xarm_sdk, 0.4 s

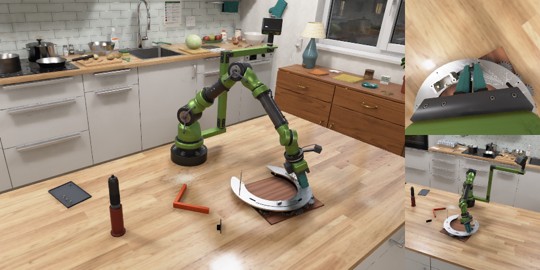R 490 194 50, 20 37 -91, 88 -47 0, 10. Camera 1101 -796 747, -71 56 -42, 61 79 3
arm.set_servo_cartesian([490.4, 194.1, 49.7, 179.8, -24.6, 61.8])
arm.set_gripper_position(91)

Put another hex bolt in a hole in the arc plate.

arm.set_servo_cartesian([489.4, 192.4, 61.6, 179.8, -24.6, 62.3])
